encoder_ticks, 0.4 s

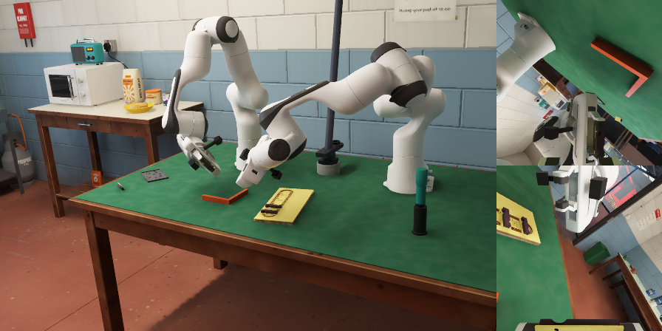R joints -26 12 14 154 109 72 -39, 493 -276 155, 55 82 -18, 59 -24 77, 58. L joints -24 55 63 112 27 47 -69, 492 -81 178, -51 -76 -40, 73 -14 -67, 28. Camera 1935 900 729, -79 -54 -30, -54 84 -7
1758,2182,2209,3805,3286,2870,1605,58,1779,2676,2761,3328,2354,2578,1261,28

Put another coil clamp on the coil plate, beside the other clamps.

1754,2247,2243,3832,3346,3051,1578,49,1812,2801,2786,3234,2395,2628,1232,33
